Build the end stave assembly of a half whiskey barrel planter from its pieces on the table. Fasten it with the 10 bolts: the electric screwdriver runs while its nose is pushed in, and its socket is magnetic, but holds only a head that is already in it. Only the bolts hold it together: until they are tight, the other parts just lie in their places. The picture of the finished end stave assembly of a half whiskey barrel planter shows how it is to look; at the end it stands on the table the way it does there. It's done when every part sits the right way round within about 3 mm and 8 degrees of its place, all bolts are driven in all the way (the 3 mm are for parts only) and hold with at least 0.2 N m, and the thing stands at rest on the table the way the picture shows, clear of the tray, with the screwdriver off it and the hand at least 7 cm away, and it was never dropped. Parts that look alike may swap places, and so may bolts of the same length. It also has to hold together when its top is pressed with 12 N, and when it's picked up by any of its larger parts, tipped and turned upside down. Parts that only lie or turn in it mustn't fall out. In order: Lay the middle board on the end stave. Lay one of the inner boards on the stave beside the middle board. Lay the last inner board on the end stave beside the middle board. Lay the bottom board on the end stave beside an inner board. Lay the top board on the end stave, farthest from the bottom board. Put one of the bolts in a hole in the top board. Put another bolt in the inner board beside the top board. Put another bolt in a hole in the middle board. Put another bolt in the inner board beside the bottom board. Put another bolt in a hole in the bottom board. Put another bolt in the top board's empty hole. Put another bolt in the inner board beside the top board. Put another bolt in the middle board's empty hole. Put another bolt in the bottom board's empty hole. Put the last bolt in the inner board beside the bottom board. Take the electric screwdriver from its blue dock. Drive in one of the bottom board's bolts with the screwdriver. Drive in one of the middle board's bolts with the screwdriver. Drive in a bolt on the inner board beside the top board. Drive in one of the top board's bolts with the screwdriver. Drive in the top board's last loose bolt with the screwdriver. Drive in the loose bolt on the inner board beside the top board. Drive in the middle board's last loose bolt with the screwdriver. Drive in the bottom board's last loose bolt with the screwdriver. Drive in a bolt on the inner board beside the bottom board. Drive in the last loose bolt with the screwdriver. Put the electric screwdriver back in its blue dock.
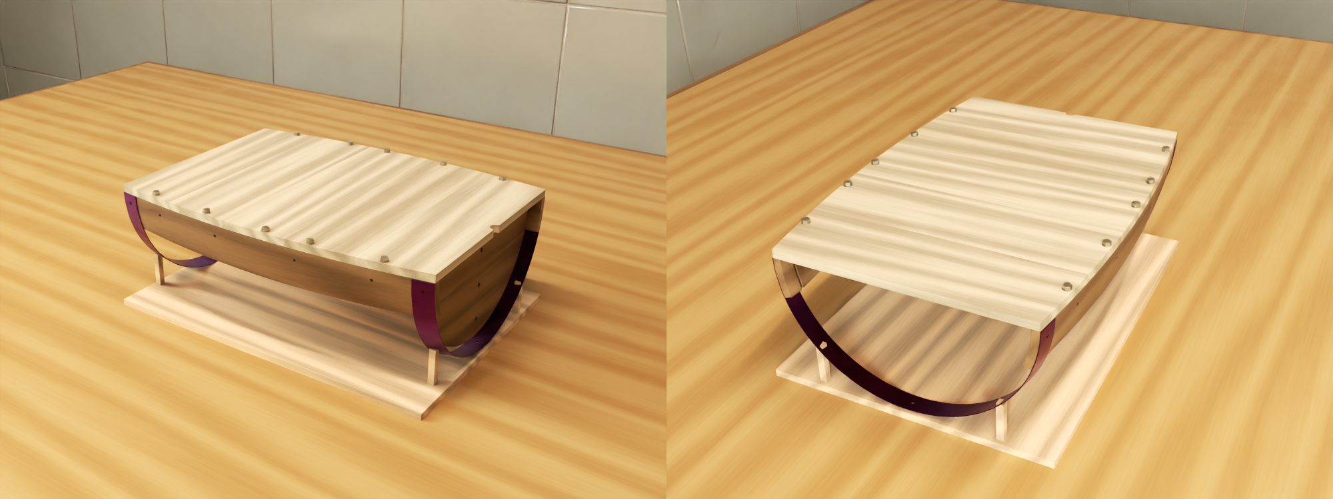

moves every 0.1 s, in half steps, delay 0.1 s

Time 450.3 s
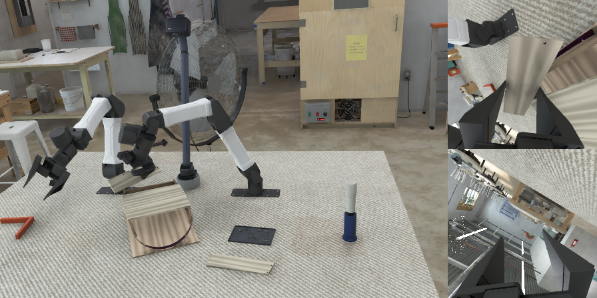C522 R317663579463532413577563490075 L399674633453587513558541430061

R480516493508510502500 L555516504435554467500
R491506496 L546506500445548473500
L537500496459536479500
L526502493472526486500
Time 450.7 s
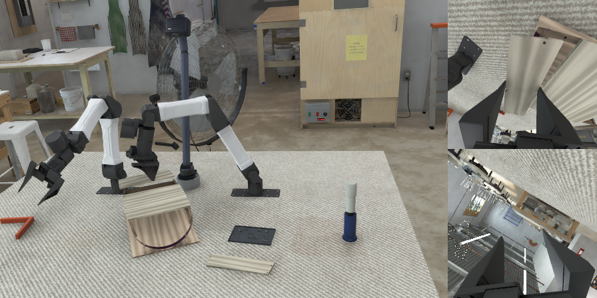C522 R315665578459534415576564489075 L409677633471595492538504407061

L516506487
L509512484492506498500
L504514486
L501512488
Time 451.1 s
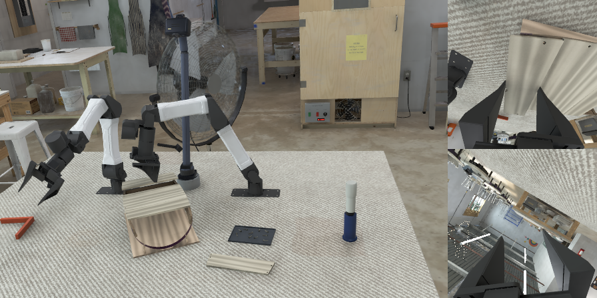C522 R315665578459534415576564489075 L411679631474596487532496405061

L500506491499500503500
hold
hold
hold
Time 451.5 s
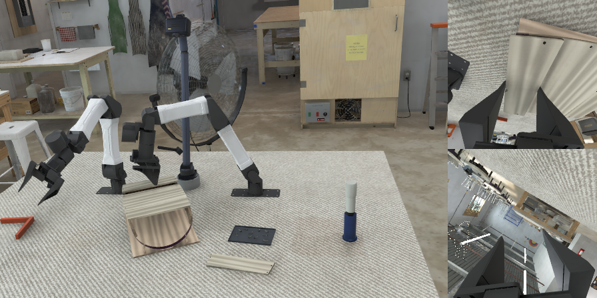C522 R315665578459534415576564489075 L411681630474596487532496405061

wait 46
R499500498502500499500
hold
hold
hold
hold
hold
hold
hold
hold
hold
hold
hold
hold
hold
hold
hold
hold
hold
hold
hold
hold
hold
hold
hold
hold
hold
hold
hold
hold
hold
hold
hold
hold
hold
hold
L501496497
L502502495
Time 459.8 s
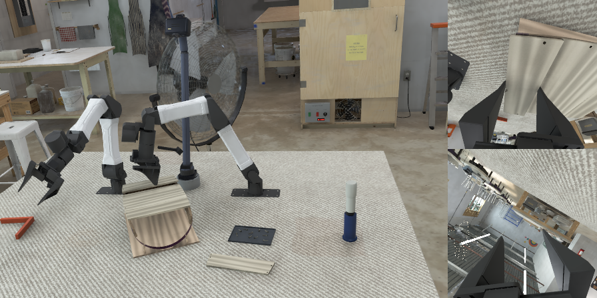C522 R315665578459534416576564489075 L411681630474596487532496405061

L502506492498500501500
L500508491
L499504494
L498504496
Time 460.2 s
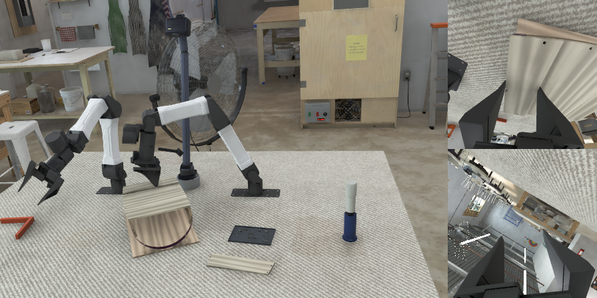C522 R315665578459534416576564489075 L411683629474596487532496405061

L501504497
L503504494500500500500
L504502491
L504500486497500499500
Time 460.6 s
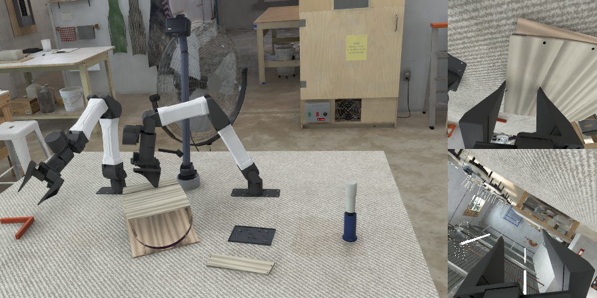C522 R315665578459534416576564489075 L411683629474596487532496405061

L506500485
hold
hold
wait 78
L503500489496498497514
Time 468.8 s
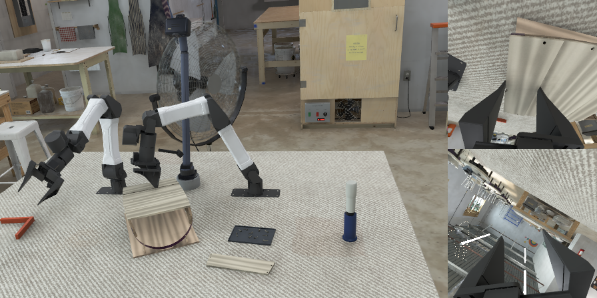C522 R315665578459534416576564489075 L411683629474596487532496405061

L503502489496500497507
L503502494
hold
hold
hold
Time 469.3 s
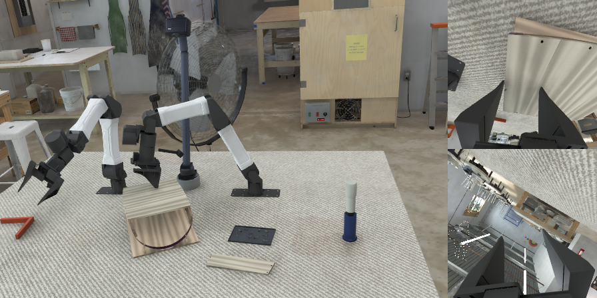C522 R315665578459534416576564489075 L411683628474596486532495405068

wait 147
R500504500
hold
hold
hold
hold
hold
hold
hold
hold
hold
hold
hold
hold
hold
hold
hold
hold
hold
hold
hold
hold
hold
hold
hold
hold
hold
hold
hold
hold
hold
hold
hold
hold
hold
hold
hold
L501492497
L501478497501498497500
L502466478500486500500
L505464459498472501500
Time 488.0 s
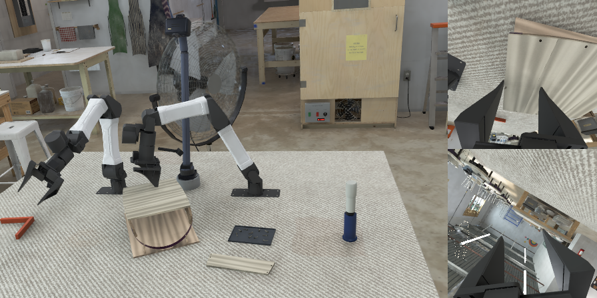C522 R315665578459534416576564489075 L411680627475596486534495406068

L514478424499448503500
L523494396499428503500
L533504375497412504500
L540508367497408504500
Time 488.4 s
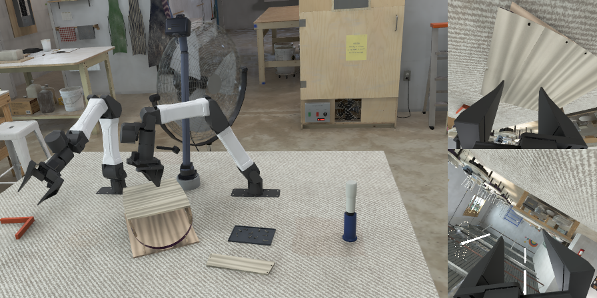C522 R315665578459534416576564489075 L415678612480595477566495425068

L547506368497408506500
L555504370497408506500
L565502376495412507500
L570502378495412507504
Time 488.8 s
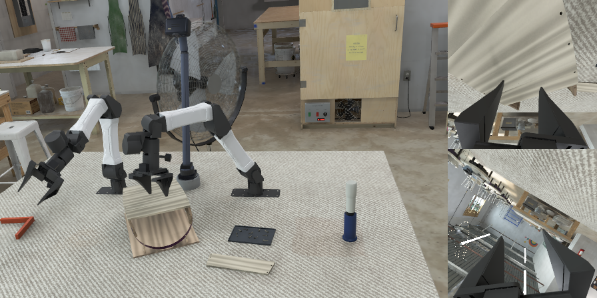C522 R315665578459534416576564489075 L423678590492594467595498470068

L576502379493414508500
L582504383492414507500
L589504388492418507497
L592504393490420507500
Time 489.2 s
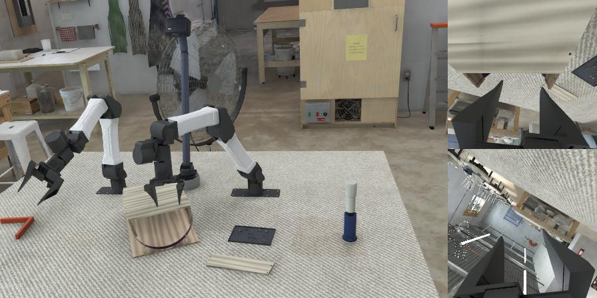C522 R315665578459534416576564489075 L436679570505592462598502520069

L592514400491422505500
L594530408494426501500
L596548416499428498500
L600558425500432496500
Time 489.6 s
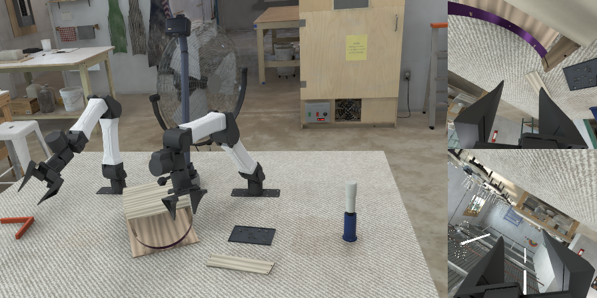C522 R315665578459534416576564489075 L452683553520591463580507560069

L603562430502434495500
L606560436501436493500
L601556443501440493500
L595552453501446493500
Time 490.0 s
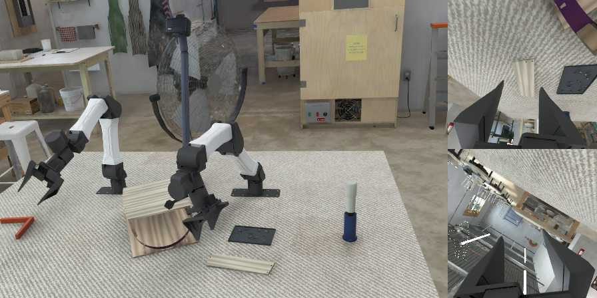C522 R315665578459534416576564489075 L469693542535590474552504585069

L579550466500456496500
L563548477500468496500
L543542486499480498500
L526538493499488498500
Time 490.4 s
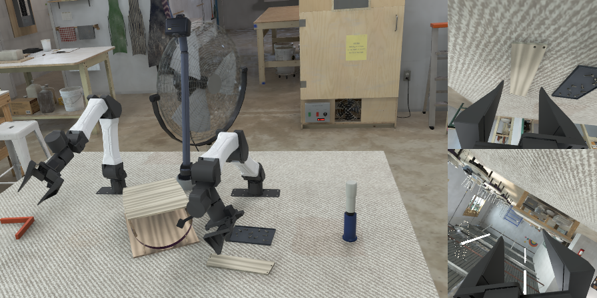C522 R315665578459534416576564489075 L480700537541589482533504594069

L512536498
L504532500
L502524499
hold
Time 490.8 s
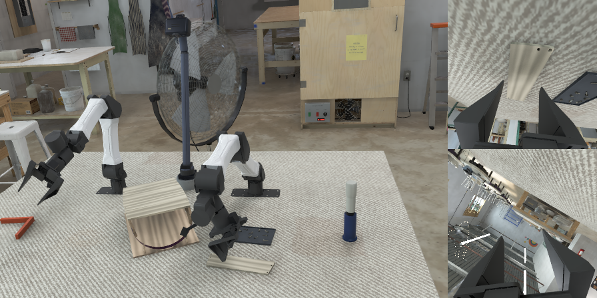C522 R315665578459534416576564489075 L481706536542589483531504595069

hold
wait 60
L504504498
L505514497497500499500
L505522497497502499500
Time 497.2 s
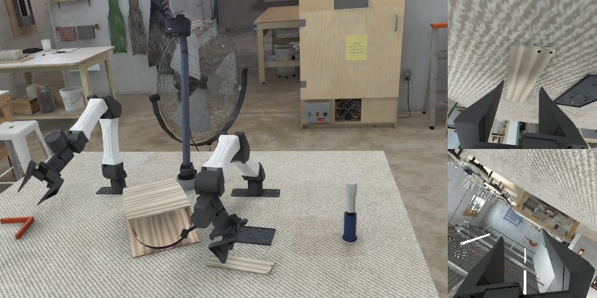C522 R315665578459534416576564489075 L481707536542589483531504595069

L508526498
L510520497
L510514497499500498500
L508506498
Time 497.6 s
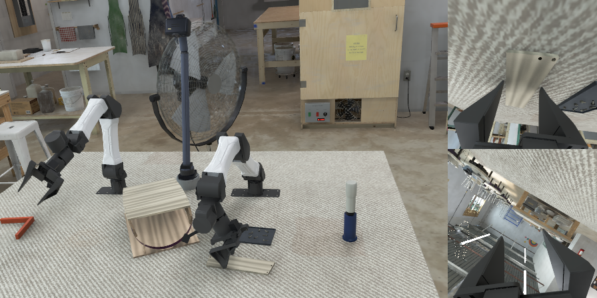C522 R315665578459534416576564489075 L482712536542589482532504595069

hold
L504500500500500500500
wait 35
L503498501
L498494501
L498492501500500500495
L500492500
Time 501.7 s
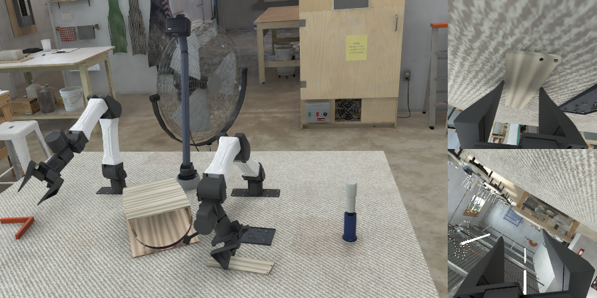C522 R315665578459534416576564489075 L482712536542589482532504595069

hold
hold
hold
hold
L499494498498500501495
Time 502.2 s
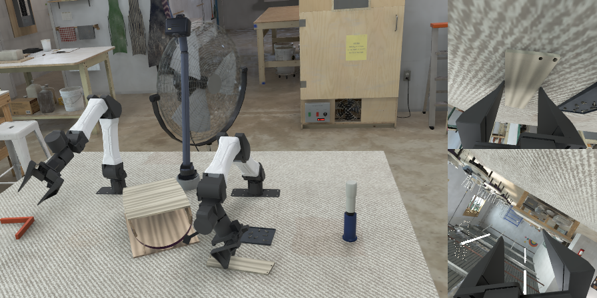C522 R315665578459534416576564489075 L482712536542589482532504595064

hold
L497496499498500501495
hold
L497496499498500501495
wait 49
L499494498
R507500492497498495500 L499482498
R521498480492496489500 L497464499
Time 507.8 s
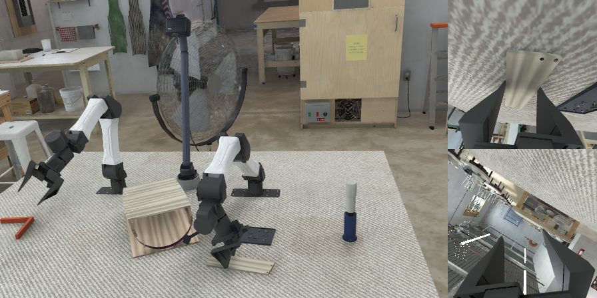C522 R315665577459534415576564489075 L482712536542589482532504595061

R542498464483496477500 L491436500497504511500
R565498449476494465500 L479410502496510522500
R589498438471490454500 L464394508496520539500
R607498433468488445500 L454388516496530552500
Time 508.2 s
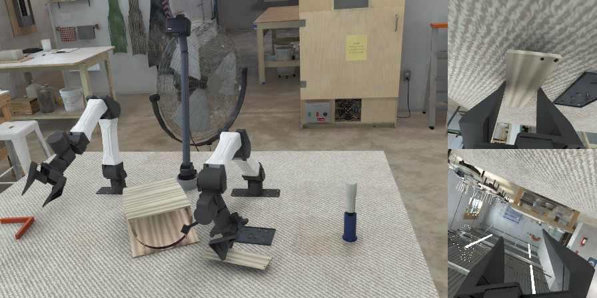C522 R325665570468531410587547485075 L479700537531593480536507593061

R620494433469488439500 L444394526497542565500
R628492433471486434500 L431404537496554577500
R631490440474484435500 L427410546493562583500
R632488446477484433500 L430406551485568586500
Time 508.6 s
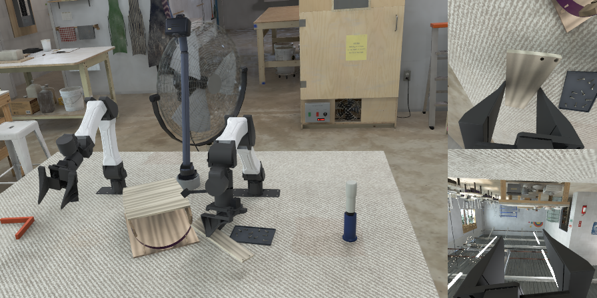C522 R345665559485523404599510487075 L468685543484596478554527580061

R636486454481482431500 L439392556471570586500
R636482458483480432497 L453378560462570584500
R639480468488478431507 L468372563453566582500
R640480477490478431500 L480372563448560580500
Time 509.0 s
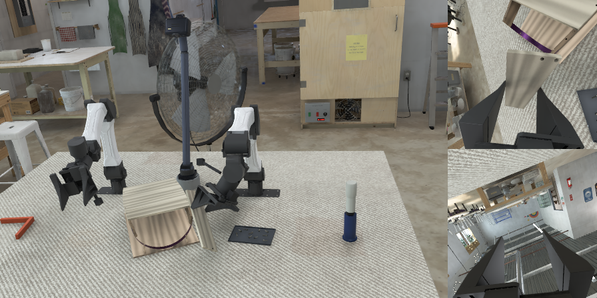C522 R368663552504515401595469499072 L459667553432571481557567548061

R640478486494476430500 L492384561448552572500
R641474492496474429500 L502400558451542561500
R640470499500472429500 L508422548459532547500
R639470509503472430500 L510444535471522534500
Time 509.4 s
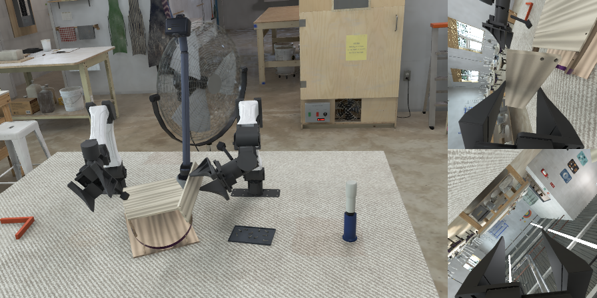C522 R392659551523507403573433513072 L459650562408536488535593513061

R637470517508470430503 L508464523480514522500
R636470524512468430500 L505478513
R633468532515466431495
R632466542519462430500
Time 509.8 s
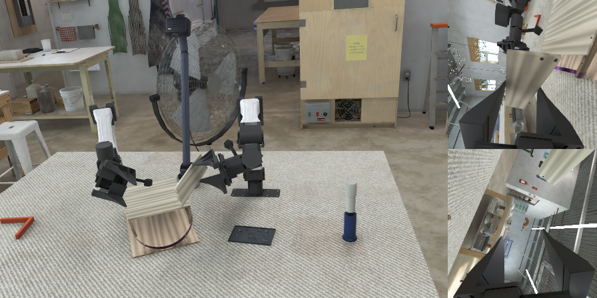C522 R415654554541499409537409518075 L460647565404527491527596504061

R630468550522460431500
R622468557526460431504
R611472558527460437500
R600472555526462443500
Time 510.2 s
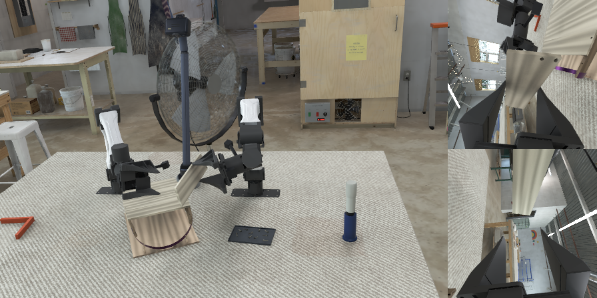C522 R436649563559491420495400507069 L460647565404527491527596505061

R585478543524470455500
R567482527519476467500
R552490508512486480500
R543494486
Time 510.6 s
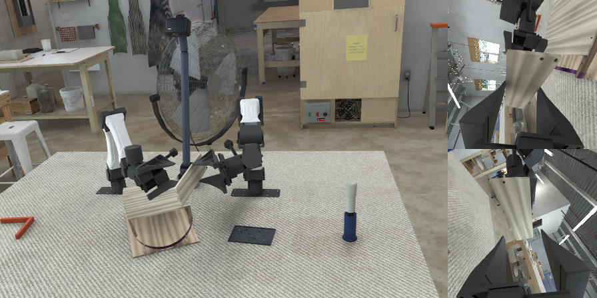C522 R448646568568486428473404493069 L460647565404527491527596505061

R538498477503498496500
R532498476
R522498481
R512500489
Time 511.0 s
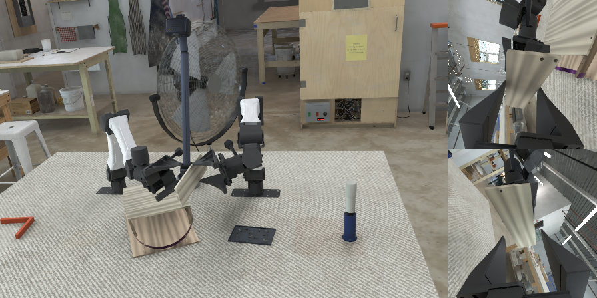C522 R453645565568485428472404493069 L460647565404527491527596505061

R506502494503500501500
hold
hold
hold
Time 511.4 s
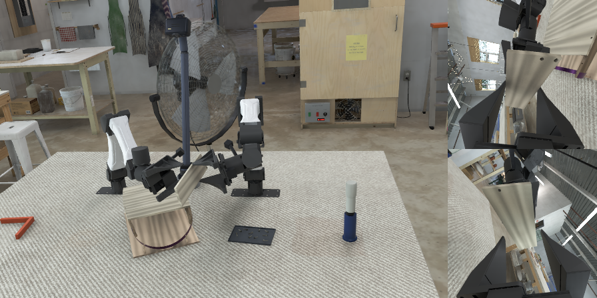C522 R453646564568486428472404492069 L460647565404527491527596505061

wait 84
R511502492
R522504481500500500500
R526504477
R523504479
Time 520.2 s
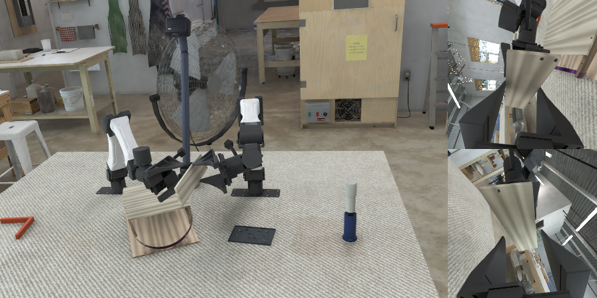C522 R456646562568486428472404492069 L460647565404527491527596505061

R516502484
R513500486
hold
R506502494
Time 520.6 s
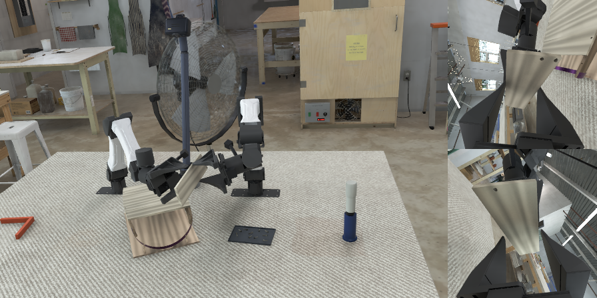C522 R458645560568486428472404492069 L460647565404527491527596505061

hold
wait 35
R504504498
R501502497500500500495
hold
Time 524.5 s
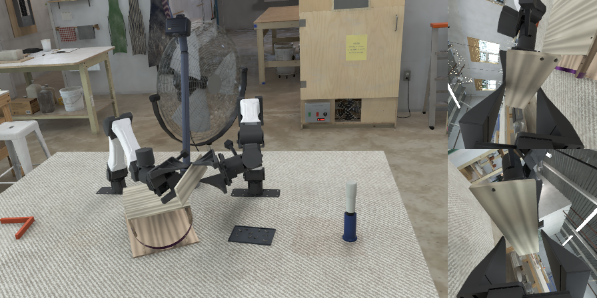C522 R457645559568485428472404492065 L460647565404527491527596505061

R503502501500500500495
hold
R502500499500500500495
hold
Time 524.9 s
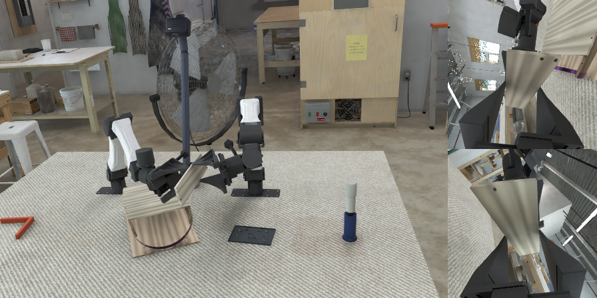C522 R458645559568486428472404492061 L460647565404527491527596504061

R503500501500500500495
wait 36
L500492504496502502514
hold
L499492503499502503500
hold
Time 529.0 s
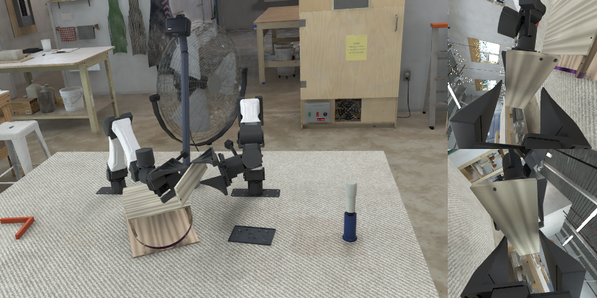C522 R458645559568486428472404492061 L459647565404527491527596504075

hold
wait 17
L503496501
L514496501
L529494503502502499500
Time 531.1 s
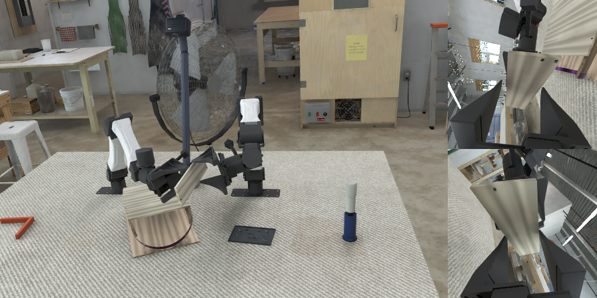C522 R458645559568486428472404492061 L460646565404527491526596504075

L547492502
L555490504
L549490506
R501502502 L536492503
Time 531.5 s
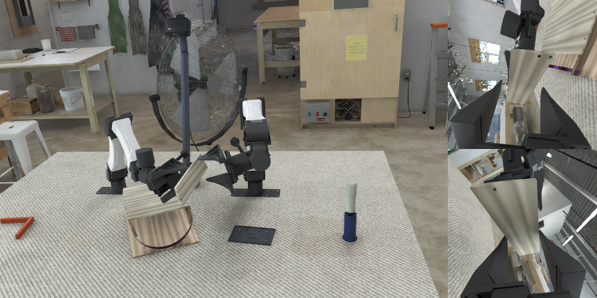C522 R458645559568486428472404492061 L467645566404528492527596505075

R505506513501500506500 L519494501
R508516527502500512500
R511532553505500522500
R517544570506498533500 L503500496
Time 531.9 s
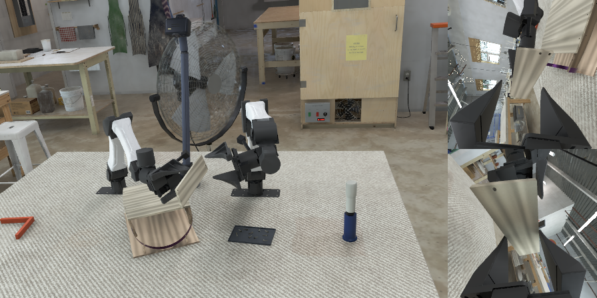C522 R459649562569491428477403490061 L470644567404528492527596505075

R535552572507498542500
R552560563504494550500
R566580555506492558500
R572594554507488567500
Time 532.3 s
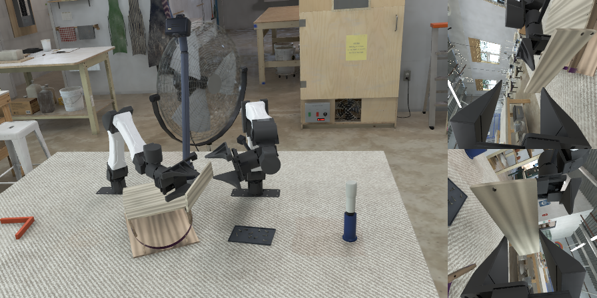C522 R465661573570514430504401484061 L470644566404528492527596505075

R573588563505482572500
R565582574502478576500
R552578592502472579500
R535576606500468580500
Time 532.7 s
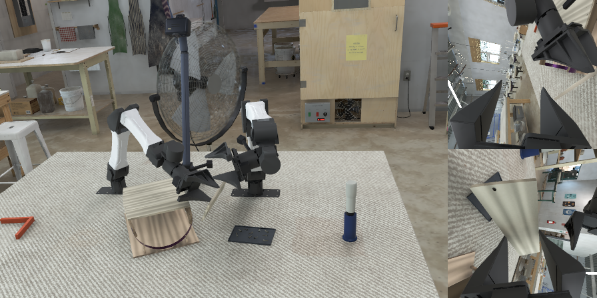C522 R477678584563547439547414482061 L470644566404528492527596505075

R514574618499462582500
R491570618498458581500
R472564615496456577500
R456558608496456573500
